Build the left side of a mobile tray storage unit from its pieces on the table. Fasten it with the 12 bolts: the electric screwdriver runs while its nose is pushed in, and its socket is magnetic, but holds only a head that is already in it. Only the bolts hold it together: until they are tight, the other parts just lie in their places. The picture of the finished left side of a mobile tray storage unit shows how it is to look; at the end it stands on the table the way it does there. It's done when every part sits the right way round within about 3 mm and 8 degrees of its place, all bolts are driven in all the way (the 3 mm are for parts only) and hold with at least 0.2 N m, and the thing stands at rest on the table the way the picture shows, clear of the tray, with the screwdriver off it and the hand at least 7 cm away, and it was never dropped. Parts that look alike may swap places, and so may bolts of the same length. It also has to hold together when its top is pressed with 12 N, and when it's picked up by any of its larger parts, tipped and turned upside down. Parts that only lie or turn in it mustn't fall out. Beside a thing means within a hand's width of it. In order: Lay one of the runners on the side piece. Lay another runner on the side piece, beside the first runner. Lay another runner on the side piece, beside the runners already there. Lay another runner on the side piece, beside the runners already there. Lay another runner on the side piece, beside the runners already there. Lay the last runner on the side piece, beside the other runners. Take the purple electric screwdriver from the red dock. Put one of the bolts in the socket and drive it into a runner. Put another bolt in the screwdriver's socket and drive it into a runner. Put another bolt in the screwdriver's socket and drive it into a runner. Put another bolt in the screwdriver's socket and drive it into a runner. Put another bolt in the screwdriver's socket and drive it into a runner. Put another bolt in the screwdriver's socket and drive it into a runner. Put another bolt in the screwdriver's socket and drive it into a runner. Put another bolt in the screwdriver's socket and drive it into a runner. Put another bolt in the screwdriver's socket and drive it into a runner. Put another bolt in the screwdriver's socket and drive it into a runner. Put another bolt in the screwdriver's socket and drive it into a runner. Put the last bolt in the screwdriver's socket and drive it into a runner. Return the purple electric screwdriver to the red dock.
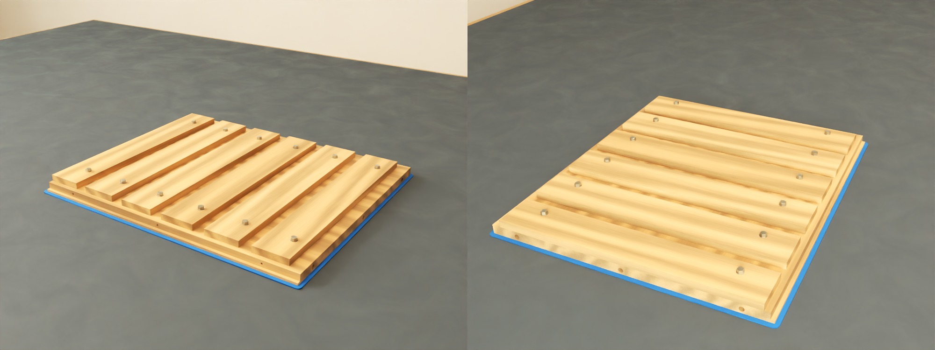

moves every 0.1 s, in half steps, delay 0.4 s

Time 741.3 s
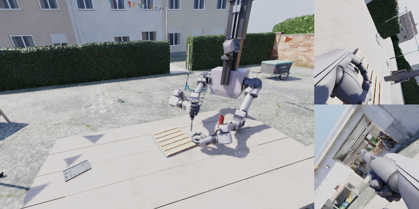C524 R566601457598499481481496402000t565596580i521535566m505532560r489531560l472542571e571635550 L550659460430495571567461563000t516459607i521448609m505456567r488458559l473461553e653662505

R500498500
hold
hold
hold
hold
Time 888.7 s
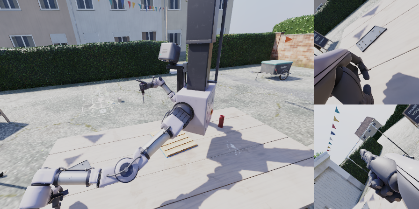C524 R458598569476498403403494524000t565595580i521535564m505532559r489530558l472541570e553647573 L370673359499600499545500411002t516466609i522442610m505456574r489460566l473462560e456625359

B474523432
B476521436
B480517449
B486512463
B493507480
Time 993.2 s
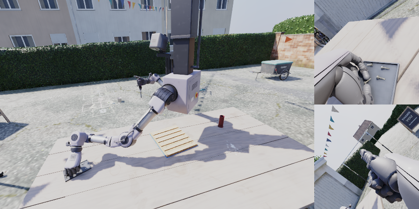C524 R442598611476497403403494524000t565595580i521535564m505532559r489530556l473540569e540640612 L358684409500600500505500600001t515465608i522441611m505457574r489460566l473462560e442640433

L528476521500486500500
L521488515
hold
L498498500500498498500
hold
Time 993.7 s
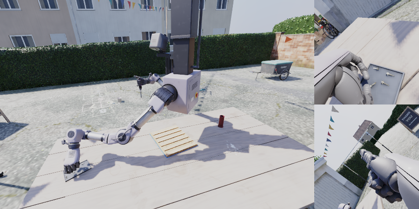C524 R442598611476497403403494524000t565595580i521535564m505532559r489530556l473540569e540640612 L361677411499600500491500600001t515465608i522441610m505457574r489460566l473462560e441639433

hold
hold
hold
hold
hold
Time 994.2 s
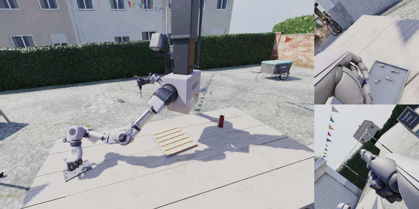C524 R442598611476497403403494524000t565595580i521535564m505532559r489530556l473540569e540640612 L361677411500600501489499599001t515465608i522441610m505457574r489460566l473462560e440639434

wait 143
L500500500500504498500
L498500500503510495500
L497500497509518490500
L493498496516528485500
L491498494521540480500
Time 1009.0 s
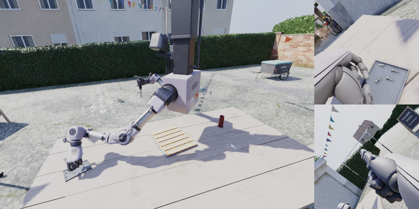C524 R442598611476497403403494524000t565595580i521535564m505532559r489530556l473540569e540640612 L362677411500600501489499599001t515465608i522441610m505457574r489460566l473462560e440639434

R500498500 L490498491524548479500
L490498491526552478500
L490498491528554480500
L488498491527556484500
L490498491526556486500
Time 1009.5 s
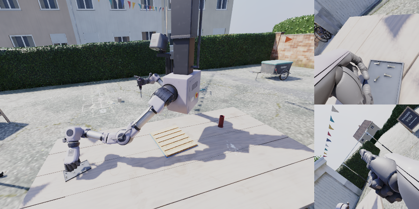C524 R442598611476497403403494524000t565595580i521535564m505532559r489530556l473540569e540640612 L361677411514598511513487598001t515465608i522441610m505457574r489460566l473462560e439635430

L490498491526558488500
L489498493527558492500
L489498493526560496500
L491498494525560500500
L493498496524562504500
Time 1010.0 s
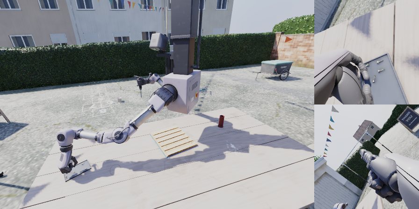C524 R442598611476497403403494524000t565595580i521535564m505532559r489530556l473540569e540640612 L359676409539590520553461575001t515465608i522441610m505457574r489460566l473462560e435628426

L493496496523560508500
L493496494522560512500
L493496494521560515500
L493496494518560519500
L496496493517558523500
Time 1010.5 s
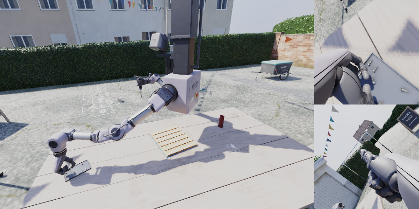C524 R442598611476497403403494524000t565595580i521535564m505532559r489530556l473540569e540640612 L357675407550585514581448526001t515465608i522441610m505457574r489460566l473462560e432621424

L496496493516558527500
L498496493515556530500
L498496493512554534500
L499496494509550537500
L499498494507546537500
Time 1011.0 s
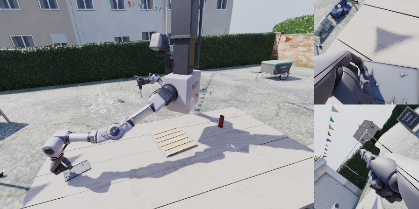C524 R442598611476497403403494524000t565595580i521535564m505532559r489530556l473540569e540640612 L355674405541591504588461472001t515465608i522441610m505457574r489460566l473462560e434618417

L501500494506538534500
L499500496505530528500
L501498496503520519500
L500500498502510511500
L500500498
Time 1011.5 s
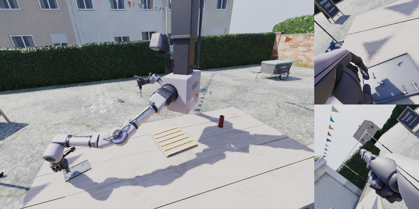C524 R442598611476497403403494524000t565595580i521535564m505532559r489530556l473540569e540640612 L354674403509600499571493430001t515465608i522441610m505457574r489460566l473462560e442617404

hold
hold
hold
hold
hold
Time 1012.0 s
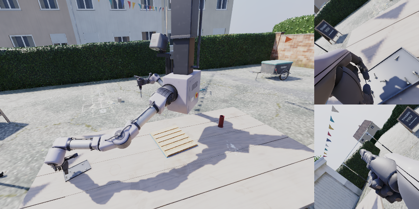C524 R442598611476497403403494524000t565595580i521535564m505532559r489530556l473540569e540640612 L353674403499600500564500423001t515465608i522441610m505457574r489460566l473462560e445616401

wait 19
L501506506
L504518515500502500500
L509530523
L510532527
L509530521
L504526509
L500522502
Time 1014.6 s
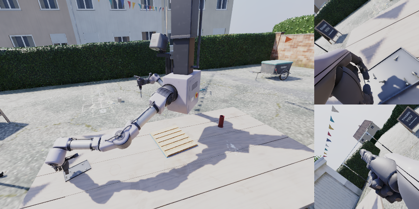C524 R442598611476497403403494524000t565595580i521535564m505532559r489530556l473540569e540640612 L354676404500600500563500423001t515465608i522441610m505457574r489460566l473462560e446617401

L498518501
L500514502
L500510500
L500506498
L500504500
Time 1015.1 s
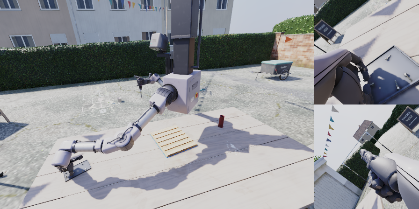C524 R442598611476497403403494524000t565595580i521535564m505532559r489530556l473540569e540640612 L355684408500600500563500423001t515465608i522441610m505457574r489460566l473462560e447621402

Lt500501500
hold
hold
Lt500501501
hold
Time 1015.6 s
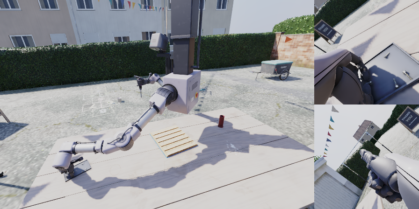C524 R442598611476497403403494524000t565595580i521535564m505532559r489530556l473540569e540640612 L355685408500600500563500423001t515465608i522442609m505457574r489460566l473462560e446621403

hold
L500504500i500499501
hold
L502506500
Li500500501
Lt500499500i500501500
Lt500497499i500503499m500500499r500500499l500500499
Lt501494498i500505497m500500497r500500497l500500497
L501504502t501494498i500505498
Li500504499m500500497r500500497
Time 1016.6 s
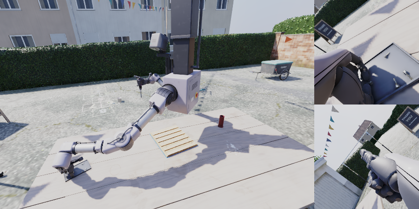C524 R442598611476497403403494524000t565595580i521535564m505532559r489530556l473540569e540640612 L355685408499600500563501423001t516465608i522442609m505457574r489460566l473462560e446621403

L500504502t500497500m500500497r500500497l500500498
Li500503499m500500497l500500498
Lt500496499m500500497r500500497l500500498
Lm500500497r500499497l500500498
Li500504499m500500497l500499498
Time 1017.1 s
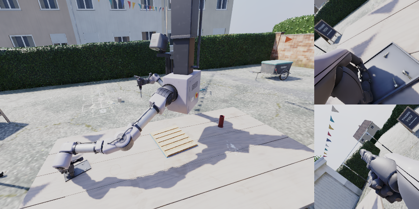C524 R442598611476497403403494524000t565595580i521535564m505532559r489530556l473540569e540640612 L355685408500600500563500423000t516460606i521447607m505456570r489460562l473462557e446622403

L500506500m500500497r500499497l500499498
Lm500500497r500499498l500499498
L502506500m500499498l500499498
L502504500t501499501i500501500r500499500
L502502500t501499500m500499501r500500501l500499500
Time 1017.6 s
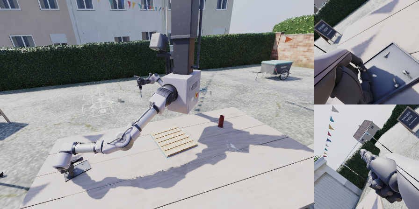C524 R442598611476497403403494524000t565595580i521535564m505532559r489530556l473540569e540640612 L355685408500600500563501423000t516460606i521447608m505456565r488459557l473462553e446622403

L502500500m500500503r500500502l500500502
L502496500t501498500i500502499
L500492500r500501502
L500488500i500503499m500500501
L498484500
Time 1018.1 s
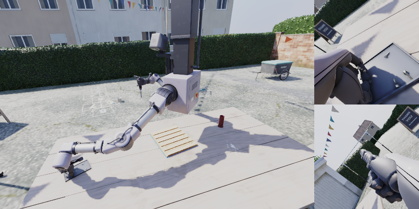C524 R442598611476497403403494524000t565595580i521535564m505532559r489530556l473540569e540640612 L355685408500600500563500423000t516460607i521447608m505456565r488458558l472461553e446622403

L500478500
L500474502t501497499i500503498
L500474500l500500501
L500474500
L500476500i500503498
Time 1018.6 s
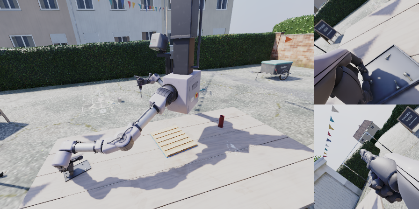C524 R442598611476497403403494524000t565595580i521535564m505532559r489530556l473540569e540640612 L355682408500600500563500423000t516459607i521448609m505456566r488459559l473461553e447620401

L500480500
L500488500
hold
hold
hold
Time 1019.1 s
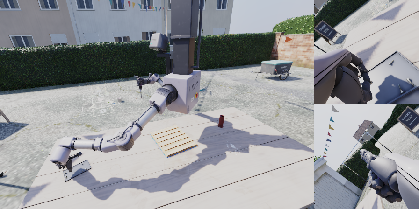C524 R442598611476497403403494524000t565595580i521535564m505532559r489530556l473540569e540640612 L356675408499600500563500423000t516459607i521448609m505456567r488459559l473461554e448616397

Li500503498
hold
hold
hold
hold
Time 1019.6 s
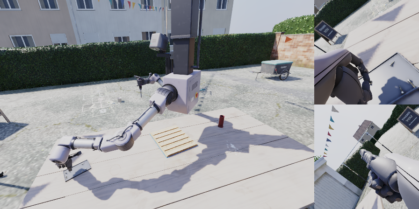C524 R442598611476497403403494524000t565595580i521535564m505532559r489530556l473540569e540640612 L356675408500600500563500423000t516458607i521448608m505456567r488459559l473461554e448616397

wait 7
Li500502499
Lt500498499
hold
hold
hold
hold
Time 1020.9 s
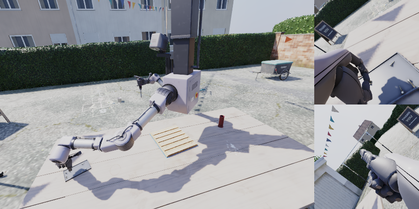C524 R442598611476497403403494524000t565595580i521535564m505532559r489530556l473540569e540640612 L356675408500600500563500423000t516458607i521448608m505456567r488459559l473461554e448616397

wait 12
R500492500 L500492500
R500478500e502480500 L500478500e498480501
R500462500e502460499 L498462500e497462503
R500450502e502446499 L498450501e497450505
R500448502e502446499 L500450502e499448504
R500450500e500448498 L502452500e500450502
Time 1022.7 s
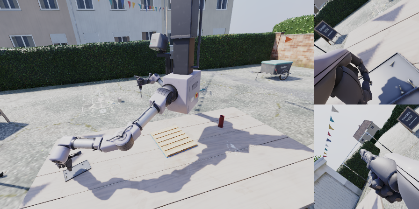C524 R442597611476497403403494524000t565595580i521535564m505532559r489530556l473540569e540638612 L356674408500600500563500423000t516458607i521448608m505456567r488459559l473461554e448614397

R500462500e500460498 L500464500e499460504
R498482500 L500482500
hold
hold
hold
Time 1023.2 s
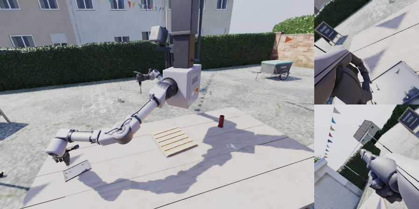C524 R442585611476497403403494524000t565595580i521535564m505532559r489530556l473540569e540626612 L355661408500600500563500423000t516458607i521448608m505456567r488459559l473461554e448602397

hold
hold
hold
hold
hold
hold
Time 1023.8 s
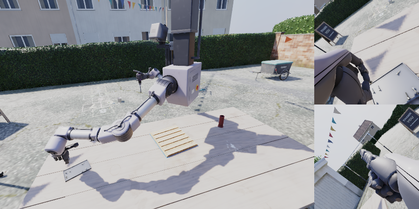C524 R442584611476497403403494524000t565595580i521535564m505532559r489530556l473540569e540625612 L356660408500600500563500423000t516458607i521448608m505456567r488459559l473461554e448601397

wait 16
R500498498 L501500504500500498500
R499500494502498500500 L504500515501500496500
R497502487502496500500 L510500533502500492500
R496502485500496500500 L520498552506498485500
R495502480500494500500 L526498572507498479500
R493506471502492499500 L532498588508498475500
R488506464502488499500 L534500597511498474500
R487508462502488500500 L534500599511498472500
R488510458500486500500 L535500601511498472500
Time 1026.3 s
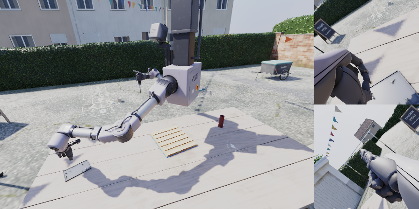C524 R441584607479497402402494521000t565595580i521535564m505532559r489530556l473540569e538626611 L360660418510599503564496423000t516458607i521448608m505456567r488459559l473461554e449603398

R489512454502486500500 L537502602511498472500
R488512450502484500500 L537504600509498471500
R487512445502484500500 L538504604509496471500
R485510445502484499500 L537502602511496474500i500503499
R487512445502484499500 L536504597511498472500t500497499i500503498l500500499
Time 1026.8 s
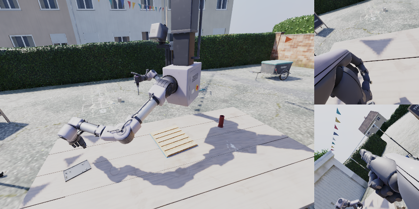C524 R438587595492497400401494508000t565595580i521535564m505532559r489530556l473540569e530629604 L372660447536592513563486424000t516458607i521448608m505456567r488459559l473461554e448612405

R487512445502482500500l500500499 L535504599511498472500m500500499r500499499
R486510447502482500500 L533504601511498472500i500503499
R486510447502484500500 L535504599509498471500m500501500
R486512447502484500500 L538502598509498471500r500500501
R486512449502484500500 L540502596511498474500m500500501
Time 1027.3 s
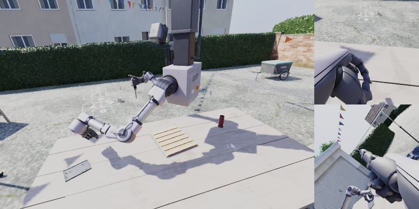C524 R435591581507497400400494493000t565595580i521535564m505532559r489530556l473540569e521631594 L383661473557579521561477424000t516458607i521449609m505456566r488458559l473461553e446623420

R486510449502484499500 L539502600511498474500l500500501
R488512450502484499500 L539502602509496471500
R489512454502486500500 L538500604509496471500
R490514458502488500500 L537502600511498472500
R491514463502488500500 L538506596511498474500
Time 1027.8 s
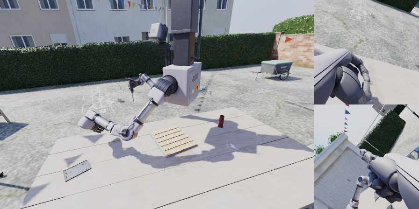C524 R432594567522497403403495478000t565595580i521535564m505532559r489530556l473540569e512631584 L394661499574561528555468423000t516458608i521449609m505456567r488458560l473461554e447632437

R490514467502490500500 L540508598511496472500
R494512476502492500500 L539508600509496471500
R496512483 L537506600509496473500
R497512487502496500500 L537504600511498474500
R497512489 L539504600511498474500
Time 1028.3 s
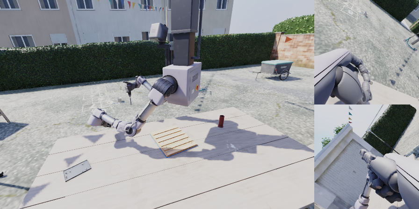C524 R429598557532497405405495468000t565595580i521535564m505532559r489530556l473540569e506630576 L405661525586537535548462421000t516458608i521449609m505456567r488458560l473461554e450637456

R497508495 L539506600509496473500
R498506500 L541504601509496473500
R500506502 L540502598509496473500
R500504500501500502500 L534498587508496477500
L525494566506498483500
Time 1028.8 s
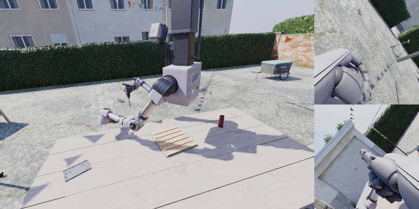C524 R429600554535497406406495465000t565595580i521535564m505532559r489530556l473540569e504630573 L416661551592511539539457419000t516458608i521449609m505456567r488458560l473461554e454637474

L519490548505498489500
L510490527501498494500
L505492512
L500496502
hold
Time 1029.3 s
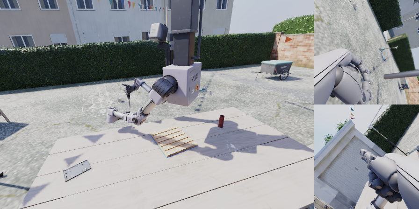C524 R429601554535497406406494465000t565595580i521535564m505532559r489530556l473540569e505630573 L424659569591493540534456417000t516458608i521449609m505456567r488458560l473461554e456634487

hold
hold
hold
B500498504
B499494515
B498487531
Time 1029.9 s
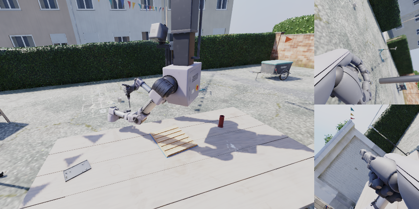C524 R429601554535497406406494465000t565595580i521535564m505532559r489530556l473540569e505630573 L424659570591493541534455417000t516458608i521449609m505456567r488458560l473461554e456634488

B497481545
B497476558
B497473566
B497470573
Lt501496499i500504498 B497469575
L500500500502500499500t501495498m500500499r500500499l500500499 B497469575
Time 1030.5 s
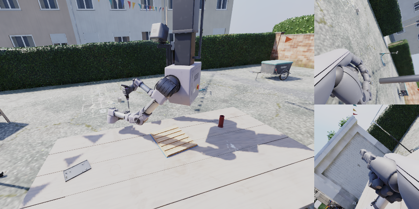C524 R427601546546497411411494454000t565595580i521535564m505532559r489530556l473540569e500630574 L420659561585493551544455422000t516458608i521449609m505456567r488458560l473461554e463634483

Lt501496498m500500498r500500498l500500498 B497471568
Lm500500499r500500499l500500499 B497475560
L500500502 B498480549
Lm500500501r500500501l500500501 B498485536
B499491521
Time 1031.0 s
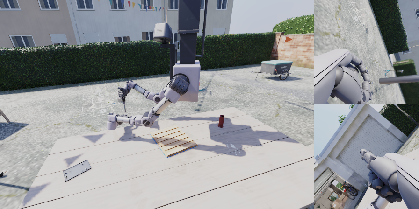C524 R427601528568497427427494432000t565595580i521535564m505532559r489530556l473540569e490630574 L417659541569492572563456436000t516458608i521449609m505456566r488458559l472461553e478634477

Lm500500501 B499497509
B497497513
B493492526
B490486543
B487481556
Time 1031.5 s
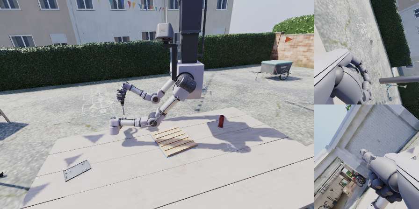C524 R429601521576497435435494425000t565595580i521535564m505532559r489530556l473540569e486630573 L417659532560492579569456443000t516458608i521449609m505456566r488458559l473461554e485634475

B485478566
B483475573
R500500500 B483475576
B483475575
B484476571
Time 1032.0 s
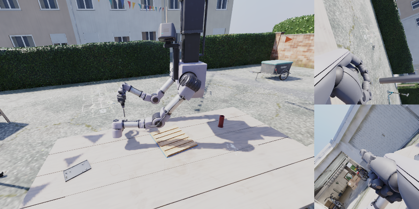C524 R435601510584497445445494417000t565595580i521535564m505532559r489530556l473540569e485630569 L422659520549492587576456453000t516458608i521449609m505456567r488458559l473461554e499634472

B486479562
Lt501495498i500505497 B488484550
Lt501494497m500500499r500500499l500500499 B491488538
Lt501495498m500500498r500500498l500500498 B495493523
Lt501496498i500504498m500500499r500500499l500500499 B498497511
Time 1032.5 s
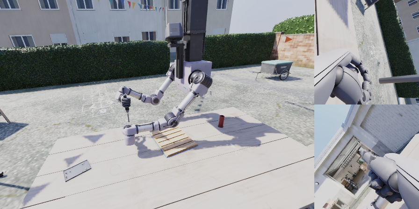C524 R451601493595497469469494405000t565595580i521535564m505532559r489530556l473540569e484630563 L436659498525492597586456475000t516458608i521449609m505456567r488458559l473461554e522634473

Lr500500501 B496498512
Lm500500501l500500501 B491496524
Li500504497 B485493540
Lt501495498i500505497 B480490555
Lt501495497m500500499r500500499 B476488565
